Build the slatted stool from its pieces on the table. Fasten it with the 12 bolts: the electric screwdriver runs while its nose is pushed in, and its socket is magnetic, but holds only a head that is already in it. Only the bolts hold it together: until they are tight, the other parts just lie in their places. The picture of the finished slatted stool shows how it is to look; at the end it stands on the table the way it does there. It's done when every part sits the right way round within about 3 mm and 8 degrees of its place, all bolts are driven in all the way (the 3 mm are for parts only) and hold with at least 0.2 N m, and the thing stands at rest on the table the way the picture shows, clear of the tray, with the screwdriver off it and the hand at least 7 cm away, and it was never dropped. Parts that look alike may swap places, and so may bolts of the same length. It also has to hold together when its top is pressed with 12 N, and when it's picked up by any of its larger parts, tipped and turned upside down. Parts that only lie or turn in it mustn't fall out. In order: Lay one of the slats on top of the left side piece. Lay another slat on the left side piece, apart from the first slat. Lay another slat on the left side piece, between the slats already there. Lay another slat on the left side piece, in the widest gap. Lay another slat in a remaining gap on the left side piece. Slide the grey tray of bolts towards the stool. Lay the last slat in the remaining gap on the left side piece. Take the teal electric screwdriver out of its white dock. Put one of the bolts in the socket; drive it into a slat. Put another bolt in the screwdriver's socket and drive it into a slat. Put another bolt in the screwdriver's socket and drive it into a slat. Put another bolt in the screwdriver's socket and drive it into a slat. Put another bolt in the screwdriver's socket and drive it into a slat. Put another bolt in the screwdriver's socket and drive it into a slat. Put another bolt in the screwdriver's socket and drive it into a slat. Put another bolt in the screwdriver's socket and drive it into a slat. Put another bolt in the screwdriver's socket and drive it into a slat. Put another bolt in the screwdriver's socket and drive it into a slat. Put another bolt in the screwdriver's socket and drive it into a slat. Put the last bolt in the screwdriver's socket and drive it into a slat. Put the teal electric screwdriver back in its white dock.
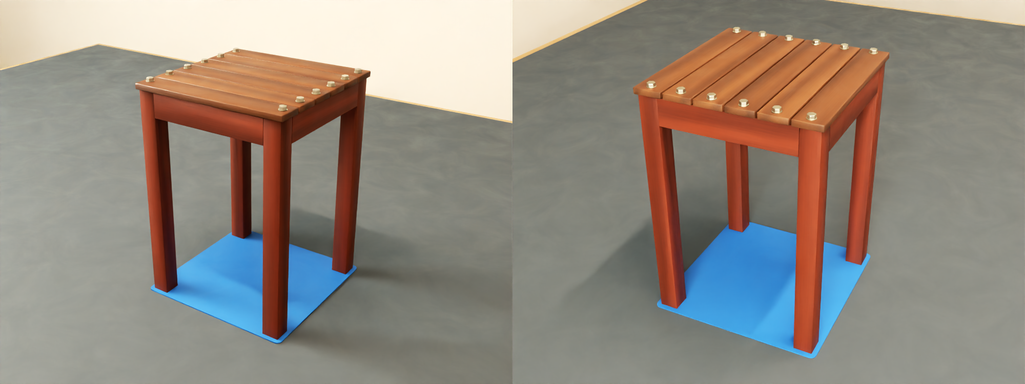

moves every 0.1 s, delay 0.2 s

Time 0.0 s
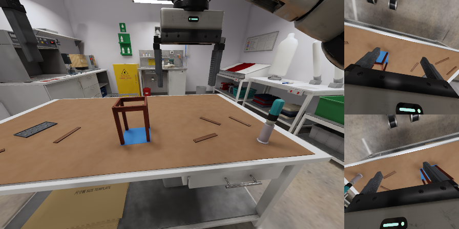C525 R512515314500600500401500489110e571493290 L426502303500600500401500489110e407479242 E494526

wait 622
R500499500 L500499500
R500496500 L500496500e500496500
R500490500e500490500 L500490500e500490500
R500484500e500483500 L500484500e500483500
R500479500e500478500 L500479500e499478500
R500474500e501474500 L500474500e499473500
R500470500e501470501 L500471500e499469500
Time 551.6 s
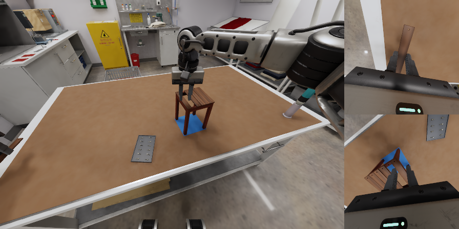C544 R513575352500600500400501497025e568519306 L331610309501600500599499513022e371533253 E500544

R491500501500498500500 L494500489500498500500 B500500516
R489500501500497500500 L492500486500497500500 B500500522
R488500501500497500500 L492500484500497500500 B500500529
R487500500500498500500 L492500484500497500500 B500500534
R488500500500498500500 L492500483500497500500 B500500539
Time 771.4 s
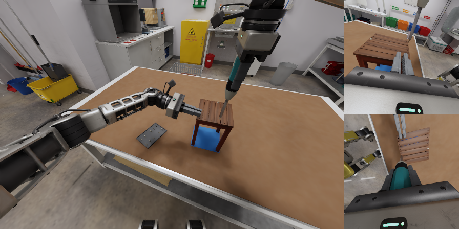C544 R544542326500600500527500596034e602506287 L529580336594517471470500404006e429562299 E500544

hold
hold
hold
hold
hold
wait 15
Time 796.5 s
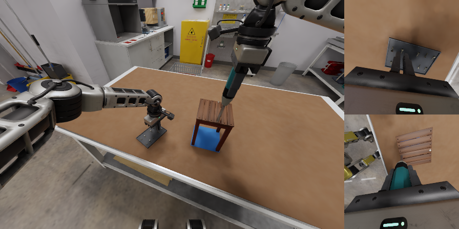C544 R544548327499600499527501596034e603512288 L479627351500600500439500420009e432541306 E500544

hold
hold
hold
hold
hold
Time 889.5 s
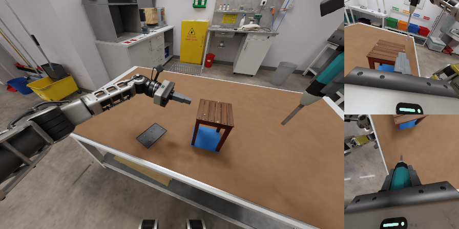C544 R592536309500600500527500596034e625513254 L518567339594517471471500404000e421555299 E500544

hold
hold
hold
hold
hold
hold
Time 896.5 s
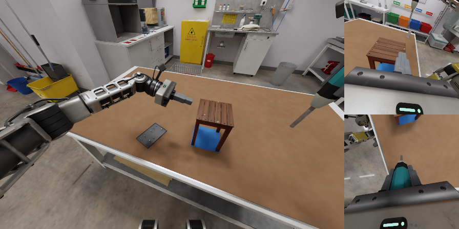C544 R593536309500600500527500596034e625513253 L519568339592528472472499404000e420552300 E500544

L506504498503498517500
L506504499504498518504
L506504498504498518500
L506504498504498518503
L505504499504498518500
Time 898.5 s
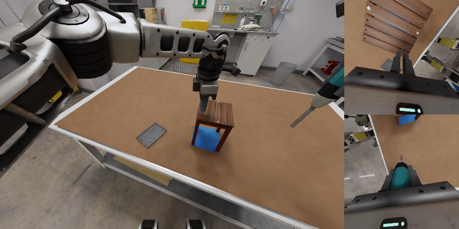C544 R593536309500600500527500596034e625513253 L530574335502600499490499401009e466510302 E500544

hold
hold
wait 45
L500501500
L500502500500502500500
L500504500500504500500
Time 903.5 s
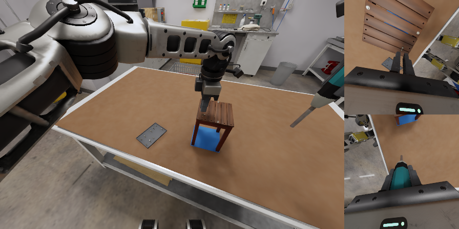C544 R593536309500600500527500596034e625513253 L530574335500600500489500401009e467510301 E500544

L500505500500506500500
L500506500500507500500
L500507500500507500500
L499506500500506500500
L499504500500505500500
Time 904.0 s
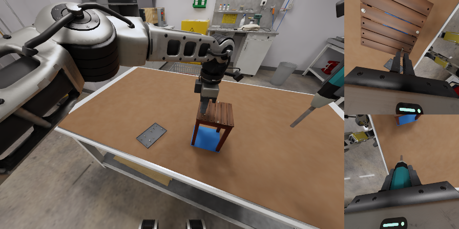C544 R593536309500600500527500596034e625513253 L530577335500600500478500402009e467512302 E500544

L500502501
L500501500500501500500
L500500500
hold
hold
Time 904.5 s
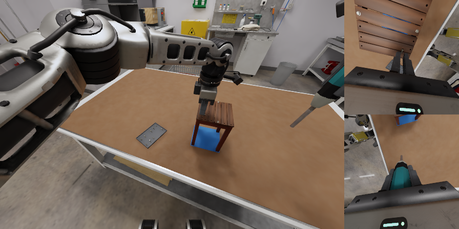C544 R593536309500600500527500596034e625513253 L530578336500600500474500403009e467513302 E500544

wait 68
L500501500
L500506500
L500512500
L500513500
hold
hold
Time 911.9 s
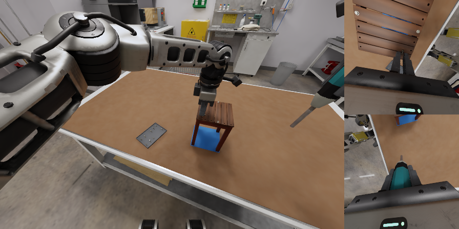C544 R593536309500600500527500596034e625513253 L530582336500600500474500403009e467515302 E500544

hold
hold
hold
hold
hold
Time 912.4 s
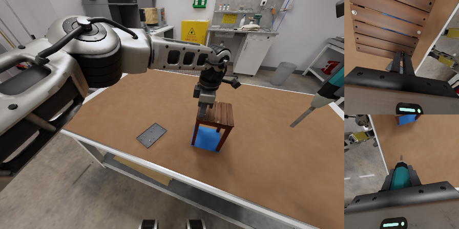C544 R593536309500600500527500596034e625513253 L530582336500600500474500403009e467515302 E500544

hold
hold
hold
hold
hold
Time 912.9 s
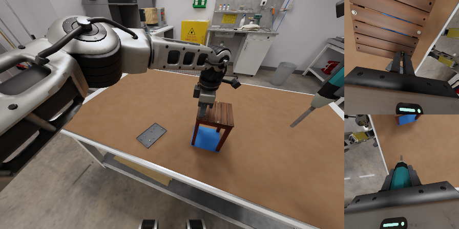C544 R593536309500600500527500596034e625513253 L530582336500600500474500403009e467515302 E500544

hold
hold
hold
hold
hold
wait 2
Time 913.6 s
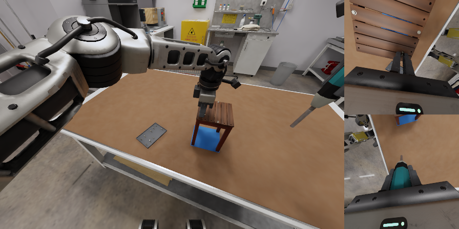C544 R593536309500600500527500596034e625513253 L530582336500600500474500403009e467515302 E500544

hold
hold
L499502499500500500491
hold
hold
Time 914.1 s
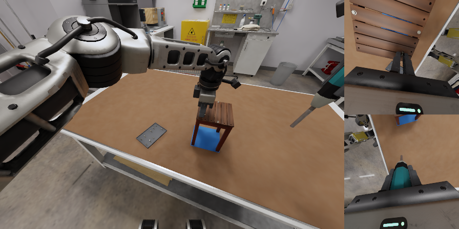C544 R593536309500600500527500596034e625513253 L530582336500600500475500403002e467515302 E500544

hold
L500503500
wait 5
L500502500
L500501500
L499498500
L499495500
L499491500
L500490500500500499500
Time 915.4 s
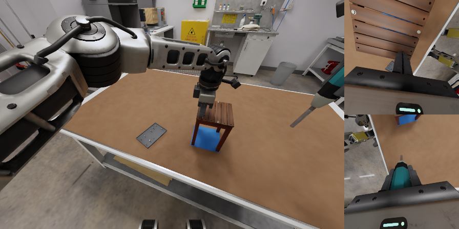C544 R593536309500600500527500596034e625513253 L530581336500600500474500403002e467514302 E500544

L500490500499500497500
L499492500498500494500
L498494501497500490500
L497497501496501486500
L496498501495501483500
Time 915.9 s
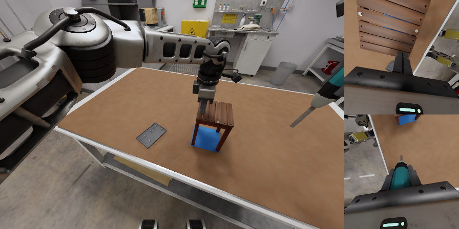C544 R593536309500600500527500596034e625513253 L529577336506600498474500403002e461512303 E500544

L496499501495500482500
L497499501495500482500
L497499501494501482500
L496499501494500482500
L495499501495500482500
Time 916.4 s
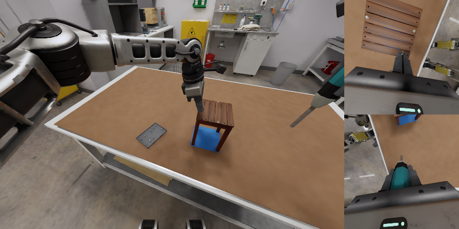C544 R593535309500600500527500596034e625513253 L528576336537592489473500404002e443519307 E500544

L495498501495500482500
L496498501495501482500
L496498501495501482500
L495498501495500482500
L495497501495500482500
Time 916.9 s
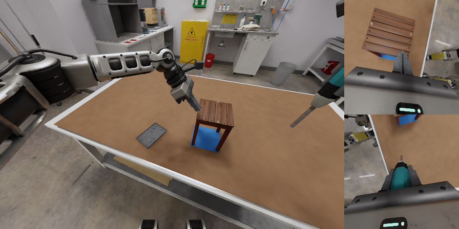C544 R593536309500600500527500596034e625513253 L526575337565574481472499404002e430532306 E500544

L495497501495501482500
L495497502494501482500
L494498502494500482500
L494498501495500482500
L497498500496500483500e498523492
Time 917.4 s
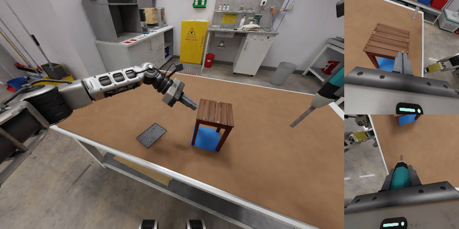C544 R593536309500600500527500596034e625513253 L523573338585546474471499404002e423547302 E500544

L501499499496501485500
L508500497496501489500
L513502496497500492500
L515503496
L513505496
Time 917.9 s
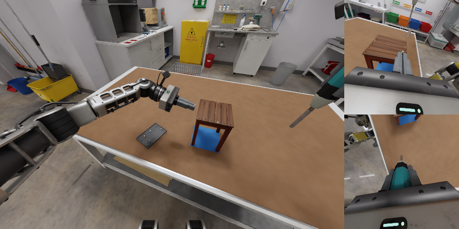C544 R593536309500600500527500596034e625514253 L524573337594520471470499404002e425558299 E500544

L508504497
L503503499500500500500
L500503500
L500503500
L500502500
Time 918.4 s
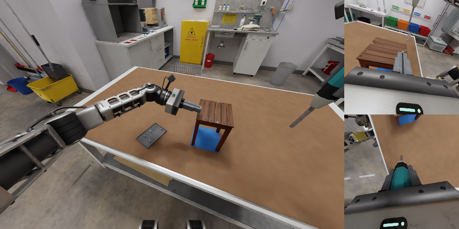C544 R593536309500600500527500596034e625513253 L528575336594518471471500404002e427560299 E500544

L500502500
hold
hold
hold
hold
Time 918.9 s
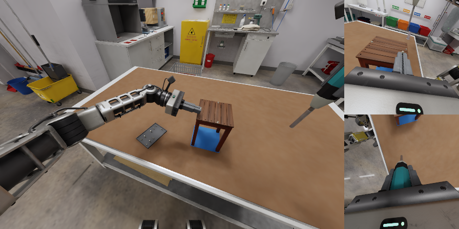C544 R593536309500600500527500596034e625513253 L528576336594518471471500404002e428560299 E500544

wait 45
R496498502
R490497504
R480496509
R470496513e488483517
R461495517
R455493519
R452493520
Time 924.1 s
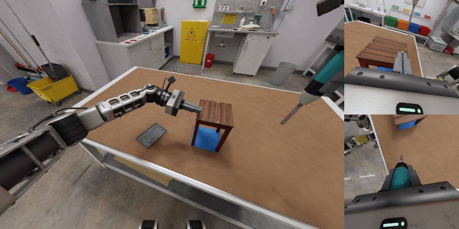C544 R581535315500600500527500596034e620507261 L528576336594518471471500404002e427561299 E500544

R451493520
R451493520e469479529
R451494520
R451494520
R451495520
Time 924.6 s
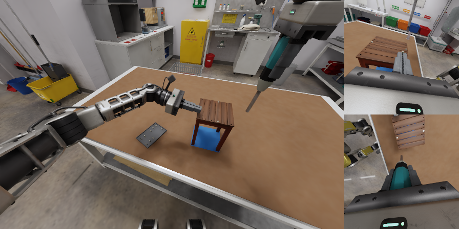C544 R557531324501600500527500596034e604495277 L528575336594518471471500404002e427560299 E500544

R453496519
R457497518
R467499515e469494515
R478503511
R488507506
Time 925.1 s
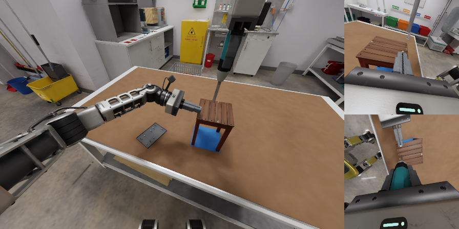C544 R531530335501600500527500596034e585491290 L528575336594518471471500404002e428560299 E500544

R496509502
R499509500
R501507500
hold
R500500500
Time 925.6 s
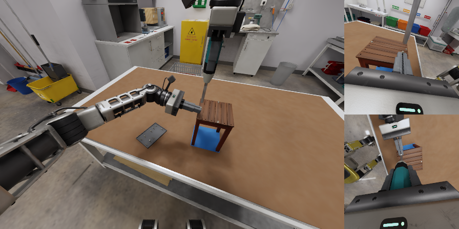C544 R528534337500600500527500596034e583493292 L528576336594518471471500404002e428560299 E500544

R500499499
hold
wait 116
R500500499
R500502499
R500503499
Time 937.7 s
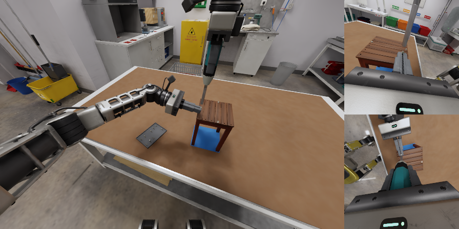C544 R528535337500600500527500596034e583493292 L528576336594518471471500404002e428560299 E500544

R500503499
R499504499
R500503500
R500502500 L500499500
hold
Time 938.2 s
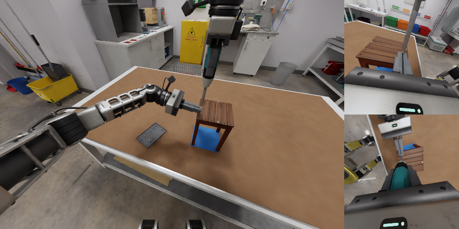C544 R528538336500600500527500596034e584494292 L528576336594518471471500404002e428560299 E500544

hold
R500499500
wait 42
R500499499
hold
R500500499501500500500
Re502504501
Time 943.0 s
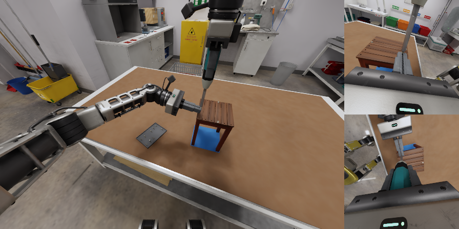C544 R528538336500600500527500596034e584494292 L528575336594518471471500404002e428560299 E500544

R500499499
hold
hold
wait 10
R500501500
R500504500
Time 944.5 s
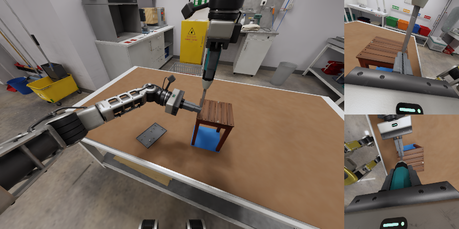C544 R528538336500600501527499596034e584495292 L528575336594518471471500404002e427560299 E500544

R500507500
R500507500
R500506500
hold
hold
